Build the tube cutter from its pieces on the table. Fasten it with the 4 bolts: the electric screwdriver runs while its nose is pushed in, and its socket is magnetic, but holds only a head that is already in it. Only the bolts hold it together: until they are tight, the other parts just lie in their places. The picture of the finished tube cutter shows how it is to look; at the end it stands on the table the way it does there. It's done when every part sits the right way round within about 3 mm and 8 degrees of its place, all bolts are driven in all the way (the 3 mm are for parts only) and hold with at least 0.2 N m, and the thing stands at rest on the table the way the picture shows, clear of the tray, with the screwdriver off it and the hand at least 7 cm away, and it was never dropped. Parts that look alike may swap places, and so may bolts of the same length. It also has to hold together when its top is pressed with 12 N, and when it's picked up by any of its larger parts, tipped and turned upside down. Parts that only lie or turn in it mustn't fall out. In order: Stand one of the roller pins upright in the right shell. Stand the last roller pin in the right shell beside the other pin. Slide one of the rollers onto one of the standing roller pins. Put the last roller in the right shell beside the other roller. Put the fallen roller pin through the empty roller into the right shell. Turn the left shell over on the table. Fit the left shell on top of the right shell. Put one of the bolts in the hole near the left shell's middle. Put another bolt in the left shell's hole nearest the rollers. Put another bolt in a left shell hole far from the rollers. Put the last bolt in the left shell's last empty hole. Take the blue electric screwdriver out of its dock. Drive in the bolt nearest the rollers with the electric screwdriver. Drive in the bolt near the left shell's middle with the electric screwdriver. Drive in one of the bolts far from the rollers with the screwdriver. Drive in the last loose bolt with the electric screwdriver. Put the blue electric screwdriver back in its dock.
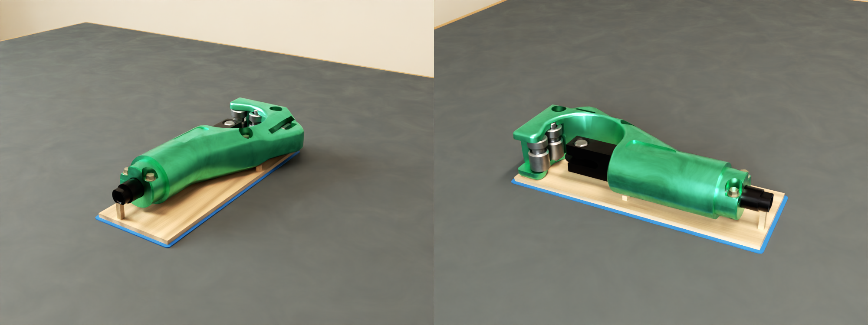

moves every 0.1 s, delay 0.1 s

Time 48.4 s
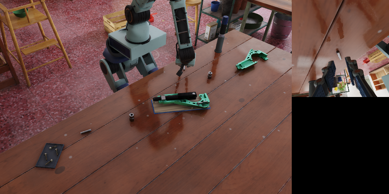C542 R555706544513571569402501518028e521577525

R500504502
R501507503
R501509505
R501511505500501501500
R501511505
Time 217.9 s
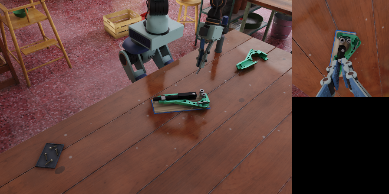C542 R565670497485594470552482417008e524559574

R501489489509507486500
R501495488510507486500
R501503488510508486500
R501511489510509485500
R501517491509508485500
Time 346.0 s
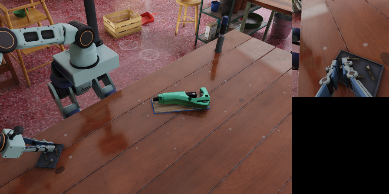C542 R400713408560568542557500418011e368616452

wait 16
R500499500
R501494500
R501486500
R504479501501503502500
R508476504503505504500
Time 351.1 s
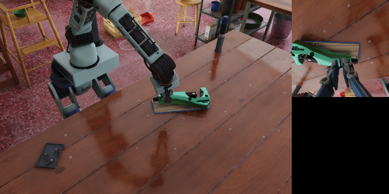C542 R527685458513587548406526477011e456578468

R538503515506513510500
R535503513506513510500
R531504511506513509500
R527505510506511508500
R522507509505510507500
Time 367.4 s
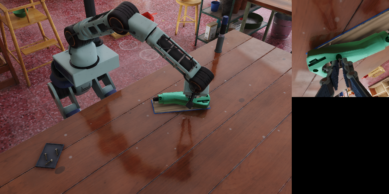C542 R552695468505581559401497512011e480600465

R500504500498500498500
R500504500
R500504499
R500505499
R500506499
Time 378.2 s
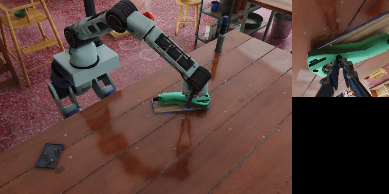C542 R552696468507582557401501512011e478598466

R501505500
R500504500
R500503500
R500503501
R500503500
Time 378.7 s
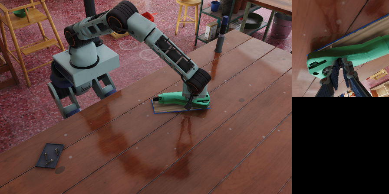C542 R552698468508582557401501512011e479599465

R500500500
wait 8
R500500499
hold
hold
R500501501
hold
hold
R499501501
hold
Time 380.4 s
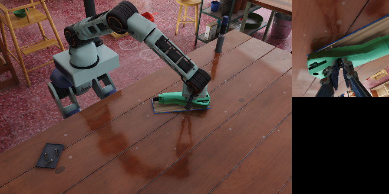C542 R552698468508582557401501512011e479599465

R499502500
hold
R501502499
hold
hold
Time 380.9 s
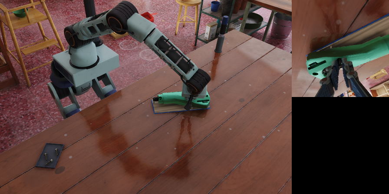C542 R552698468508581558401501512011e479599465

R500502500
hold
R500503500
R500504500
R500505500
R500500500
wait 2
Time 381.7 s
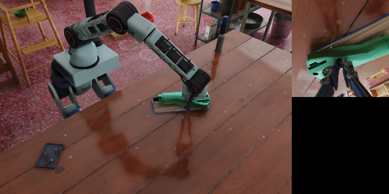C542 R552698468508582557401501512011e479599465

hold
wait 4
R500498500
R500496500
R500495500
R500495500
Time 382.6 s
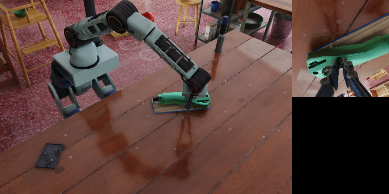C542 R552697468508582557401501512011e479598465

R500495500
R500496499
R500498499
hold
hold
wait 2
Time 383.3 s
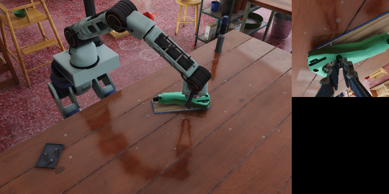C542 R552695468508582557401501512011e478598466

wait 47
R501502500
R501504500500500499500
R500505500
R499504499
R500505500
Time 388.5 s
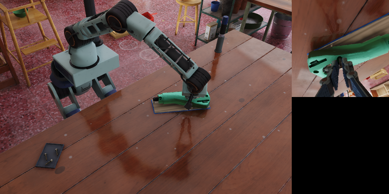C542 R552697468508582557401502512011e478598465

R501505500
R501504500
R500502500
R499502500
R499502500
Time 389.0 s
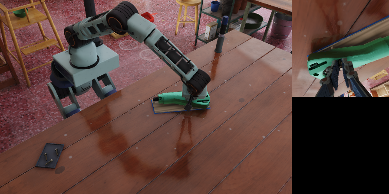C542 R552699468508582557401502512011e479599465

hold
R500502500
R500503500
R500503500
hold
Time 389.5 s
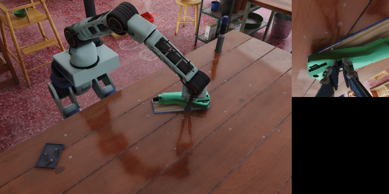C542 R552700468508582557401502512011e479600465

hold
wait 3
R500500500500500500515
R500500500500500500505
hold
hold
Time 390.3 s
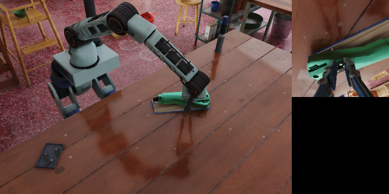C542 R552700468508582557401502512015e479600464

hold
hold
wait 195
R500496499
R499490497
R496484494500498501500
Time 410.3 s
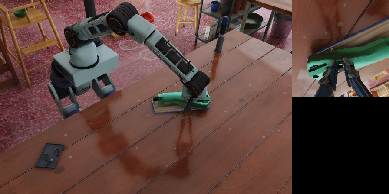C542 R552700468508582557401501512016e479600465

R493479492501494501510
R486480489501490502500
R478485487502486504500
R473490486503483504500
R469493484503482504500
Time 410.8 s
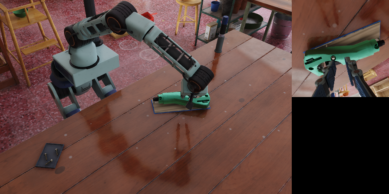C542 R546690463498581559400498499026e478600464

R466494483502482505500
R464496483502482505500
R462497483502481505500
R461498482502481505500
R461499483502482505500
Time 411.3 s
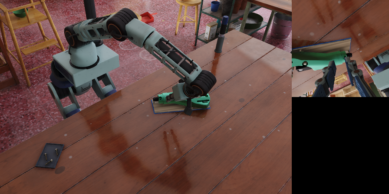C542 R525687452469577556408491462026e479604461

R459500483503482505500
R458500482503482505500
R459501481502482504500
R459501481502481504500
R458501481502481505500
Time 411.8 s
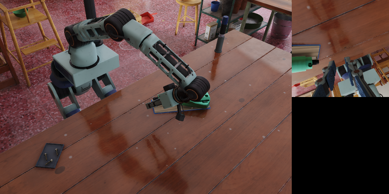C542 R503687443447571546426487434026e476602460

R459502480502482505500
R459502479502482505500
R458503479501482504500
R457504480501482504500e487487500
R458504480502482504500
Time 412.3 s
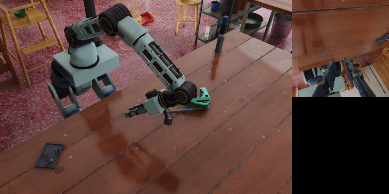C542 R479688431429565527454485413026e471596460

R459505480502481504500
R460505481502481505500
R460504482502482504500
R460505482502482504500
R459506482501482504500
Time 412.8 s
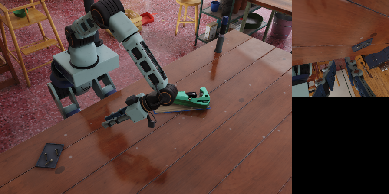C542 R457690421419558504487487402026e465590461

R460507482502482504500
R462508481502482504500
R461508481502482504500e487491500
R463507483502482504500
R465507484502482504500
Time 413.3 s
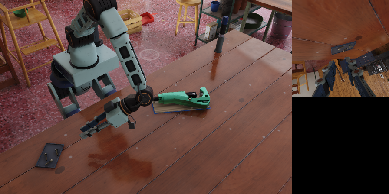C542 R438694411417552481517491402026e460586462

R467508485502482504500
R471510486502483503500
R474510487501484503500
R477510488501486503500
R479510490501488502500
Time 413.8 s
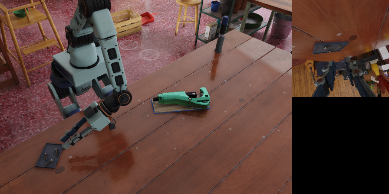C542 R421699403424548457548497412026e456584461

R482511491501490502500
R486513493501493501500
R490512494501496501500
R494509495
R497506496
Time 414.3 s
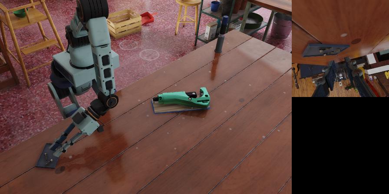C542 R412705399430546446561501421026e455587457

R499502498
R500500500
hold
hold
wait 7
R500500500500500500490
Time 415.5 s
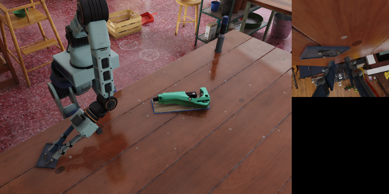C542 R411706398430546446562501421026e455588456

R498503499
R497506498e497505494
R495508496
R495509496
R495510496
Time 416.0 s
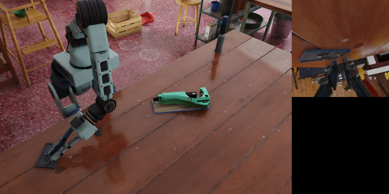C542 R410709396430546446561501421016e454590454

R495509497
R496507497
R497505498
hold
hold
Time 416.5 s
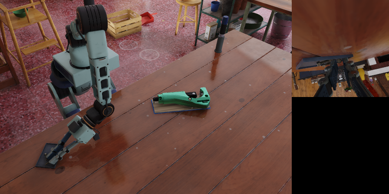C542 R407713395430546446561501421016e454594451

R500500500500500500484
hold
hold
hold
hold
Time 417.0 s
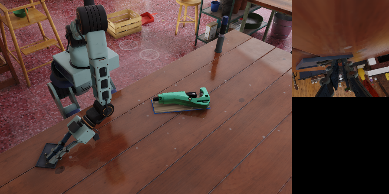C542 R407713395430546446561501421011e454594451

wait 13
R500498500
R500493500
R502486500500499499500
R508479503503498498500
R517476507506496498500
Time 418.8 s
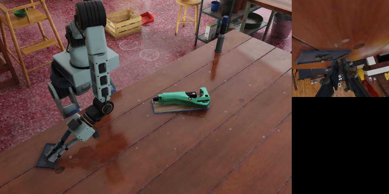C542 R408709395431547445562501422011e453591453

R529476513510495496500
R539479517512493495500
R545483519513492495500
R546486519513493495500
R547488521512493495500
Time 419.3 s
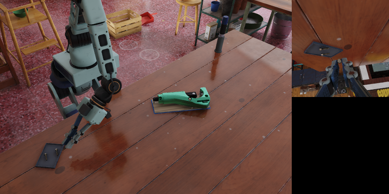C542 R429697404443564449573511432011e448572472

R548489522512493495500
R548490522511494496500
R550492521511494496500
R548493522511494496500
R548493523512494495500e496496506
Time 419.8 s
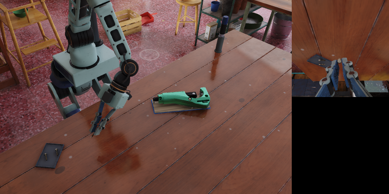C542 R455691416454578457582518445011e447566481

R547493523511494495500
R548494522511494495500
R550494522511494496500
R550495522511494496500
R549494522511494496500
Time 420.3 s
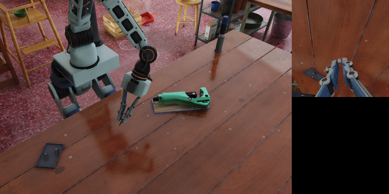C542 R482688428465588469589520459011e448567482

R547494522511494495500
R547494522510494495500
R548495522510494495500
R548497523511494496500
R548498523511493496500
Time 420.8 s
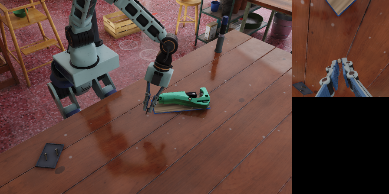C542 R508685441475595484594520473011e454571478

R549498523510493495500
R548498524510494495500
R548500524511494495500
R547501523511494495500e520522485
R549500524511493495500
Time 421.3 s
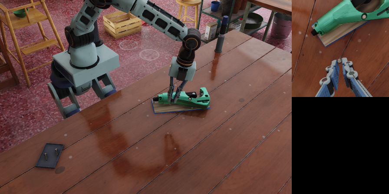C542 R531684452483599499598517487011e463579473

R549499524511493495500
R548500524512493494500
R546502523512493494500
R543504521511493494500
R540506518510494495500
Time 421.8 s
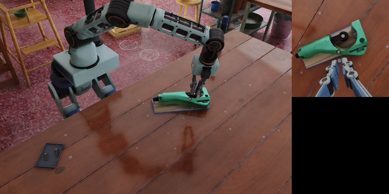C542 R559685466491598520600508505011e480598467

R536508516510495495500
R529511512509495496500
R521513508506496497500
R514514506504498497500
R506512503502499498500
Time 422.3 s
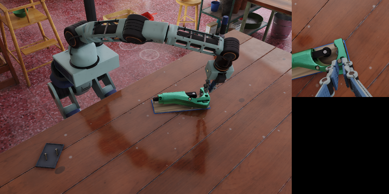C542 R574690472495594533599501513011e491614469

R501508500
R500504499
hold
hold
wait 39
R499502501
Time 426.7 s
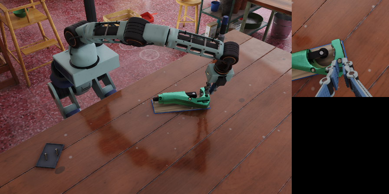C542 R574693472495594534599500514011e491615468

R499504501500500499500
R499504501
R500504500
R500505500
R500505499
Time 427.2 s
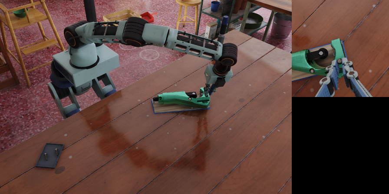C542 R574695473496594534599499514011e491615468

R500505499
R500504500
R500503500
R500502500
hold
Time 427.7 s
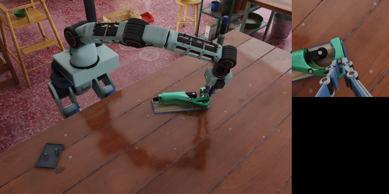C542 R573697473496594534599499514011e491616467

R499502500
hold
R500502500
R500502500
R500502500
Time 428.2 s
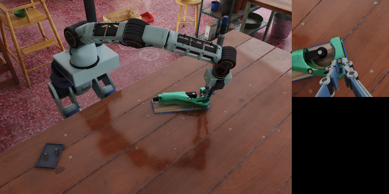C542 R573698472496594534599499514011e491616467

hold
R500501500
hold
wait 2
R500500500500500500515
R500500500500500500505
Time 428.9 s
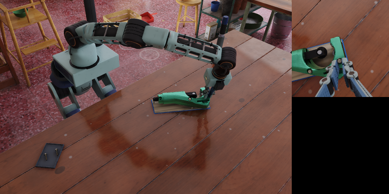C542 R573698472496594534599499514011e491616467

hold
hold
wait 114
R500498499
R500493499
R500488498
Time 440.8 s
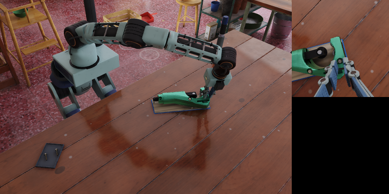C542 R573698472496594534599499514016e491616467

R501483497
R501481497
R500483499
R499486501
R500490501
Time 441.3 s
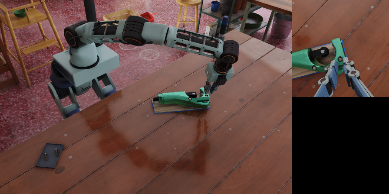C542 R573689471496594534599499514016e490613468

R500494501
hold
R500499500
hold
hold
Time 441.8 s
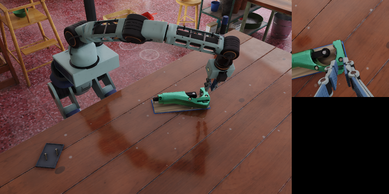C542 R573687472496594534599499514016e490612469

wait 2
R500496500
R500490500e499490498
R500483500e499482498
R500478500e500476499
R500474500e500473500
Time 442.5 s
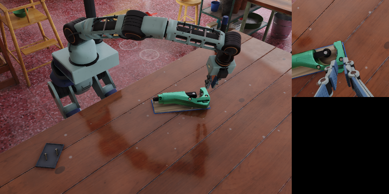C542 R573680471496594534599499514016e490606468

R500470500e500469500
R500467500e500466499
R500466500e501463498
R500466500e501462497
R501467500e502461495
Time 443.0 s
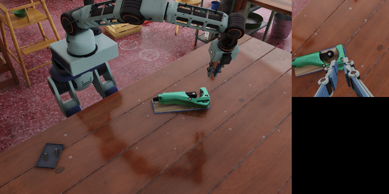C542 R573664472497594533599498513016e490593470

R501468500e503461494
R501473500e504464492
R501477499e504467491
R501482499e504471491
R501488499e504478491
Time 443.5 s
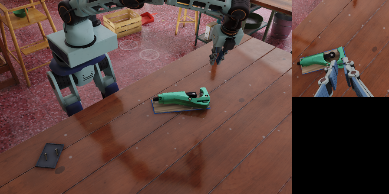C542 R573648472498594533599498513016e489578471

Re504485491
Re503492493
hold
hold
hold
